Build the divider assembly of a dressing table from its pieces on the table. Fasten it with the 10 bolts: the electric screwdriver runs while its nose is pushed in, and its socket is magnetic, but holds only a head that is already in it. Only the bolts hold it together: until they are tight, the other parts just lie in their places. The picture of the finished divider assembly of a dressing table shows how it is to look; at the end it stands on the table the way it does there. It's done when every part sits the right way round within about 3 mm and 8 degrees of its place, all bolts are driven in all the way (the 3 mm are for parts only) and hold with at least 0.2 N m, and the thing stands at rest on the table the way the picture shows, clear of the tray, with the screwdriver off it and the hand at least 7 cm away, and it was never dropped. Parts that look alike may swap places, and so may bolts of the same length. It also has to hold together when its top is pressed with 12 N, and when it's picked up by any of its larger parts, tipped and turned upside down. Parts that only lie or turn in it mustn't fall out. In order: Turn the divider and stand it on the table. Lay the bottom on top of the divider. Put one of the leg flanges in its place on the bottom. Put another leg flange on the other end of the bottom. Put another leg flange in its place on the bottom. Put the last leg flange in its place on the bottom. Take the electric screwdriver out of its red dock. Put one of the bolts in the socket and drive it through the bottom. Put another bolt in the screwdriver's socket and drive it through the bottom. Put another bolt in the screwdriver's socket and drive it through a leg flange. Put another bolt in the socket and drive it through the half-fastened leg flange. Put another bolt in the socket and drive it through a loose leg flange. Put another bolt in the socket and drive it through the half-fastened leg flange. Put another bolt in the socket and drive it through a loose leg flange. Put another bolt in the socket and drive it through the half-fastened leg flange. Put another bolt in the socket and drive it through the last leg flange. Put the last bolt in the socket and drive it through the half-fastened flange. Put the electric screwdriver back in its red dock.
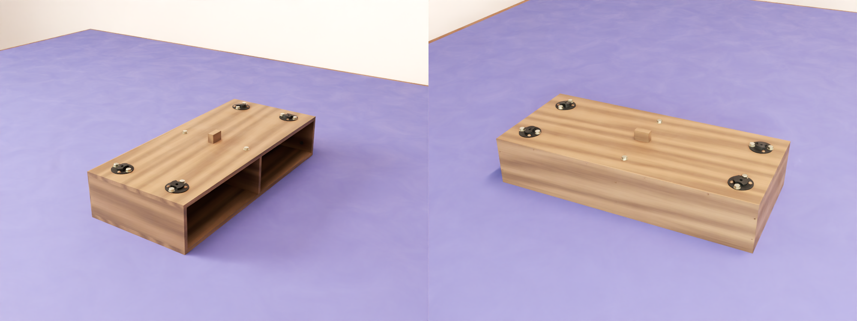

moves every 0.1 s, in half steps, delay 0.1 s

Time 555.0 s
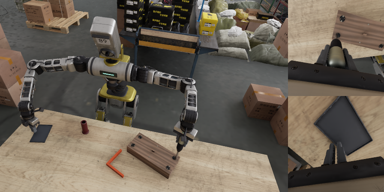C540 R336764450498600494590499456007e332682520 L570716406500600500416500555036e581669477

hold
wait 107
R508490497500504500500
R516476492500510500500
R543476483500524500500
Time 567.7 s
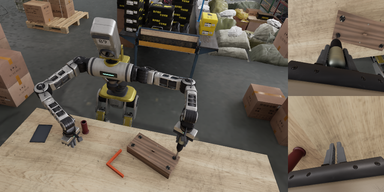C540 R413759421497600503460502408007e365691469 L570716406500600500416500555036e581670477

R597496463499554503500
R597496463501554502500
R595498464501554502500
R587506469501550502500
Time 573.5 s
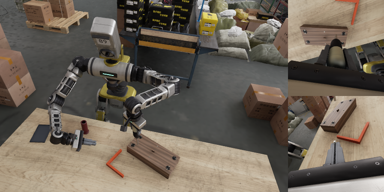C540 R448740417592536515511515402002e374717476 L504694407509598515429496570036e550650449

R527474510485496480500 L407474525494510506500
R527482506 L408476522494510506500
R516492503499498498500 L408476522492510507500
L407474525492508507500
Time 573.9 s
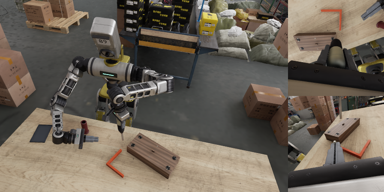C540 R453734419597521515515500401002e375721479 L484689412505599509435497576036e540645446

R500500500500500500500 L407474525494508506500e441474495
L411476524493510504500
L418484521493508504500
L434496516493506504500
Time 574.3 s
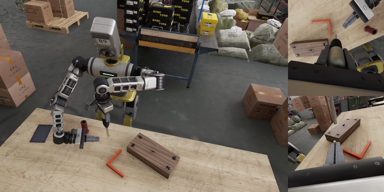C540 R454733419597521515516500401002e376721478 L464684417502600503440499580036e528641445

L463512508497504503500
L487520504
L498514501
hold
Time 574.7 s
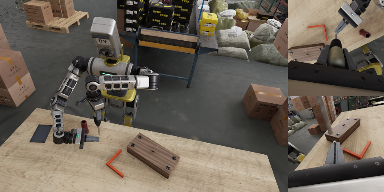C540 R454734419597521515516500401002e376721478 L455686420500600500443500582036e522641444

hold
hold
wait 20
L498500501498490501500
L497502499498478501500
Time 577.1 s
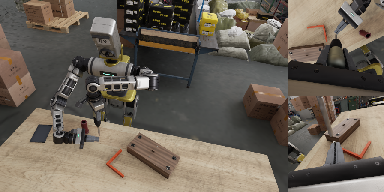C540 R454734419597521515516500401002e376721478 L455687419500600500443499582036e522641443

L497504497500472500500
L497506497500470500500
L497506499500470500500
R500498500 L497504499500472500500
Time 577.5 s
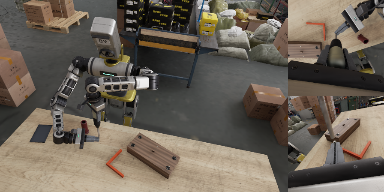C540 R454734419597521515516500401002e376721478 L454688419499600500428500569036e521641444

L497506497500478500500
L497508497500484500500
L499508498
L504504499500498500500
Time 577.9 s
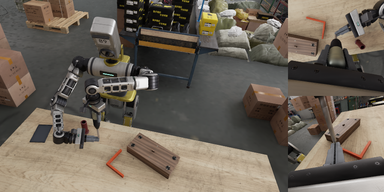C540 R454733419597521515516500401002e376721478 L453690418500600500417500556036e521641443

L504500501
L504500505
L500500506
L497500505
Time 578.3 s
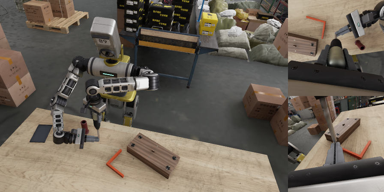C540 R454734419596521515516500401002e376721478 L454691419499600500417500555036e521641443

L494500502
L496500499
L497498497
L499498498
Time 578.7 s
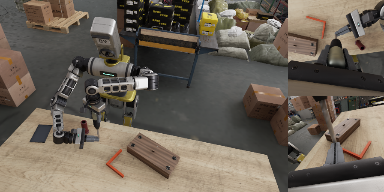C540 R454733419597521515516500401002e376721478 L453691419500600499417501555036e521641443

L502498499
R501500502 L504498499
L503498501
L503498501498498501500
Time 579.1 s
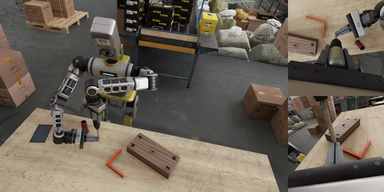C540 R454733419597521515516500401002e376721478 L453691419500600500417500555036e521641443

L501498502498492501500
L498498501500488500500
L497500499500502500500
L498500501500522500500
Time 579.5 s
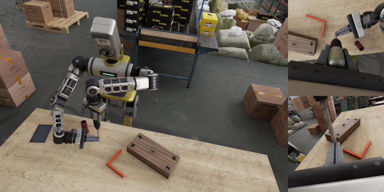C540 R454734419597521515516500401002e376721478 L454691419499600500414500551036e521641443

L500500500500514500500
L500500500500496500500e501492504
L500500500500490500500
hold
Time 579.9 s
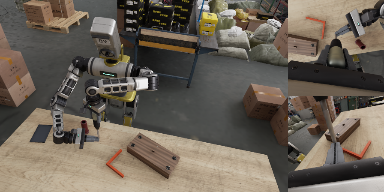C540 R453734419596521515516500401002e376721478 L453691419500600500418500557036e521641443

R500498500
L500498500
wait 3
R500498500499500498514
R500500500500500500507
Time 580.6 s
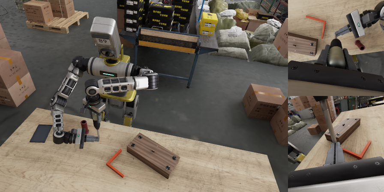C540 R454734419597521515516500401002e376721478 L453691419500600500416500555036e521640444

hold
hold
hold
hold
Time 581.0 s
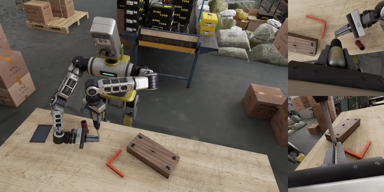C540 R454733419596521515516500401007e376721478 L453691419500600500416500555036e521640444

hold
R487502498 L503486501
R467504496 L506468500
R444504491 L529468499
R425504490 L562486496
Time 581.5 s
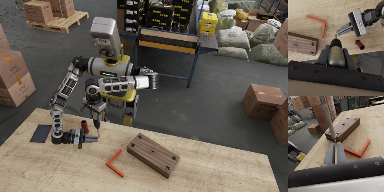C540 R450734418597521515516500401007e375720479 L454689419500600500416500555036e521639444

R418504488 L588504491
R420500487 L596512491
R433500489 L597512493
R453500493 L597512493
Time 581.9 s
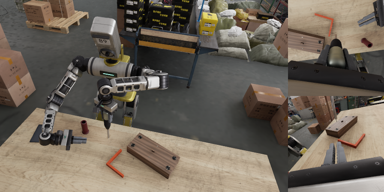C540 R433735416597521515516500401007e370717479 L471689417499600500416500555036e536641447

R473500496 L597512493
L596514491e570520533
L596512491
L596510491
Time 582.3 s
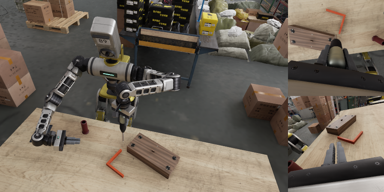C540 R426735414597521515516500401007e369715478 L492692415499600500416500555036e553646453

L596510491
L597514493
L597514493
L597514493e546526542
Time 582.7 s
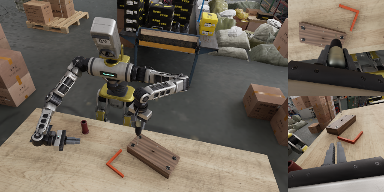C540 R427735414597521515516500401007e369715478 L513695414499600500416500555036e566653461

L596512491
L594512491
L594514491
L596512491
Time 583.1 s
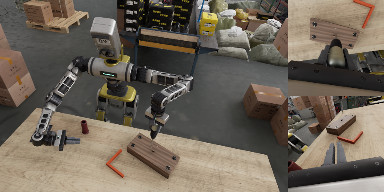C540 R427735414597521515516500401007e369715478 L534698412499600500416500555036e575659469

L597510493
L597512493
L588518491
L574524494
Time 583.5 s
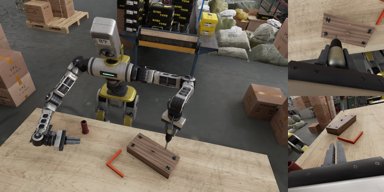C540 R427735414597521515516500401007e369715478 L555702410499600500416500555036e580665476

L547528497
L521530499
L503522501
L498508501
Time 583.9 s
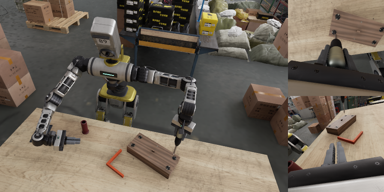C540 R427735414597521515516500401007e369715478 L567708409499600500416500555036e582668478

hold
hold
hold
hold
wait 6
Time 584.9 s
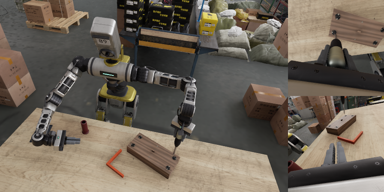C540 R427735414597521515516500401007e369715478 L566709409500600500416500555036e582668479

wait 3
L499498498
L498506494
L496514493
L496514495e499494498
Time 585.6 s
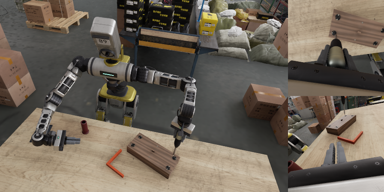C540 R427735414597521515516500401007e369715478 L566711409500600500416500555036e582668478

L497510499
L500506500
L502506499
L500502500
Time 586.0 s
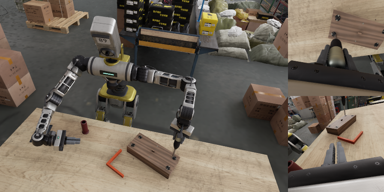C540 R427735414597521515516500401007e370714478 L566713408499600500416500555036e582668478

L500502500
L500500500
hold
hold
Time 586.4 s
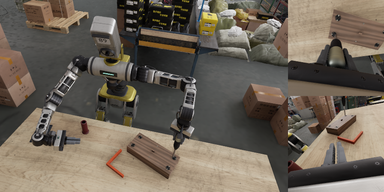C540 R427735414597521515516500401007e370714478 L566714408500600500416500555036e582668478

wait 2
L500498500
L500502500
L500506500
L500508500
L500508500
L500510500
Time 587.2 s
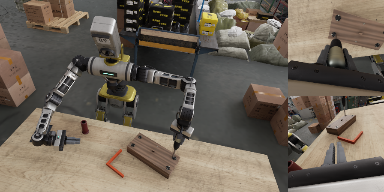C540 R427735415597521515516500401007e370714478 L566715408500600500416500555036e582668478

L500512500
L500512500
hold
L500510500
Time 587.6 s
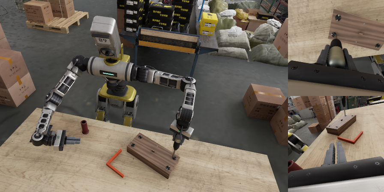C540 R427735415597521515516500401007e370714478 L566716408500600500416500555036e582668478

hold
hold
L502510499
hold
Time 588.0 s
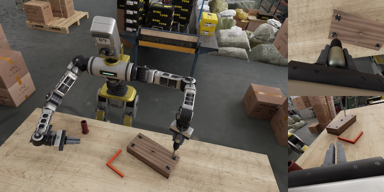C540 R427735415597521515516500401007e370714478 L566716408500600500416500555036e582668478

L500512500
hold
hold
hold
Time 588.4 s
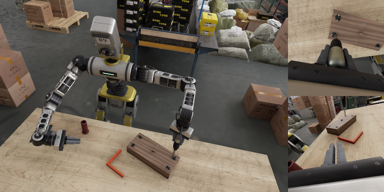C540 R427735415597521515516500401007e370714478 L566716408500600500416500555036e582668478

hold
hold
L503510501
hold
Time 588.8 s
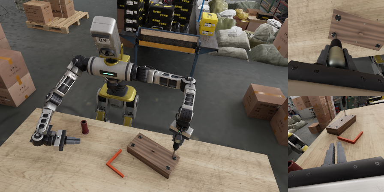C540 R427735415597521515516500401007e370714478 L566716408500600500416500555036e582668478

hold
hold
hold
hold
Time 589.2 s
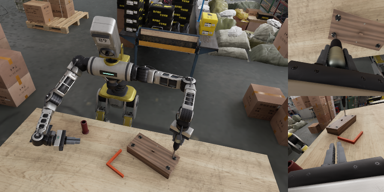C540 R427735415597521515516500401007e370714478 L566716408500600500416500555036e582668478

hold
hold
hold
hold
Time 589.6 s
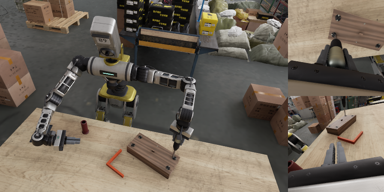C540 R427735415597521515516500401007e370714478 L566717408500600500416500555036e582668478

hold
hold
hold
hold
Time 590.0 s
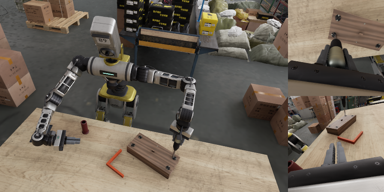C540 R427735415597521515516500401007e370714478 L566717408500600500416500555036e582668478

hold
hold
hold
hold
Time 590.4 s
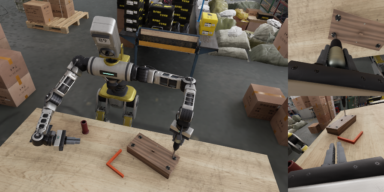C540 R427735415597521515516500401007e370714478 L566717408500600500416500555036e582668478

hold
hold
hold
hold
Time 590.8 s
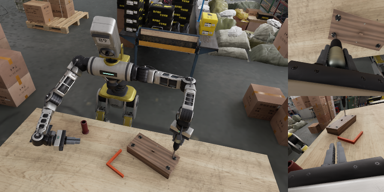C540 R427735415597521515516500401007e370714478 L566717408500600500416500555036e582668478

hold
hold
hold
hold
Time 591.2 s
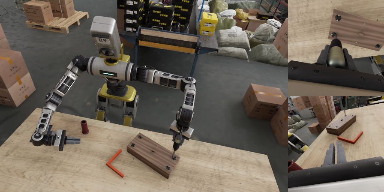C540 R427735415597521515516500401007e370714478 L566717408500600500416500555036e582668478

L500506500
L500504500
L500502500
L500500500
L500498500
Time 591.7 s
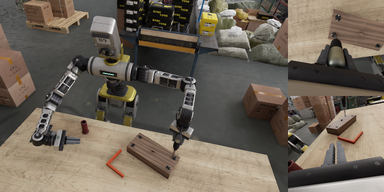C540 R427735415597521515516500401007e370714478 L566716408500600500416500555036e582668478

hold
hold
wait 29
L498500501499500498500
L492500503496500495500
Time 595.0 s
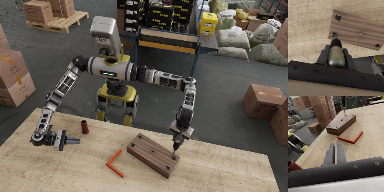C540 R427735415597521515516500401007e370714478 L566716408500600500416500555036e582668478

L485500505494500489500
L477502508492500484500
L472502510492500482500
L470504512491500480500
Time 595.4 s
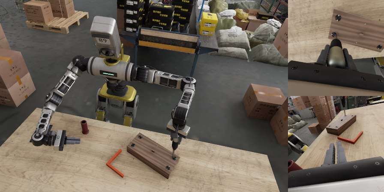C540 R427735415597521515516500401007e370714478 L563716409508600496417509555036e582669479

L470506512490500478500
L470508510491500480500
L473508509494500481500
L477508508494502483500
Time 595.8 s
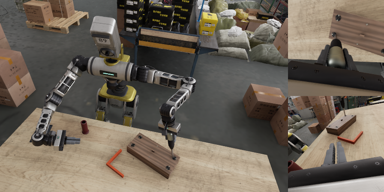C540 R427735415597521515516500401007e370714478 L556717412525596490419526553036e582668478

L485506505496500489500
L491502503497500492500
L494494502
L499484503
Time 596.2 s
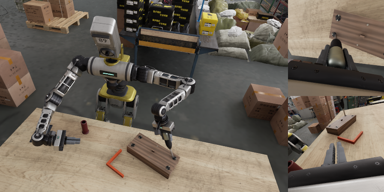C540 R427735414597521515516500401007e370714478 L552718413534593487423536552036e580668475

L500470500
L498458501
L479454505
L449462517501500504500e488476483
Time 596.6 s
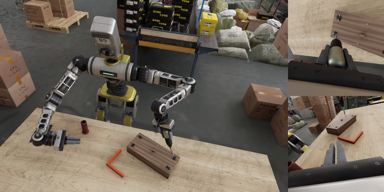C540 R427735414597521515516500401007e370714478 L552713413534593487423536553036e580667475

L422472526502500506500
L410484533502500506500
L404490534503500508500
L402490535503500508500e464472462
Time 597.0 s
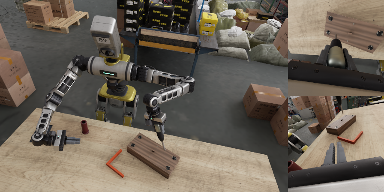C540 R427735414597521515516500401007e370714478 L537707418531594487422533553036e576662470

L402488535503500508500
L403488537503500508500
L403490537503500508500
L402490535504500507500e444468458
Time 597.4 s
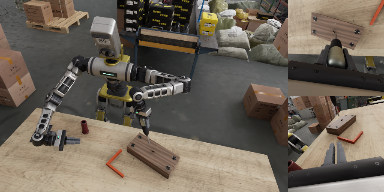C540 R427735414597521515516500401007e370715478 L516705426526596489420527553036e568656461

L402490535505500509500
L401488533503500509500
L401490533503500508500
L401490533503500508500
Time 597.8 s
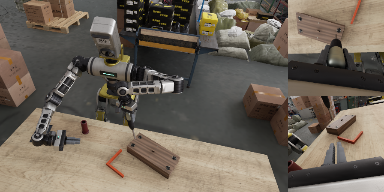C540 R427735414597521515516500401007e370715478 L495703433520598492419521554036e555650452

L402490535503500508500e423474471
L402488535503500509500
L402488535503500509500
L404490534503500508500
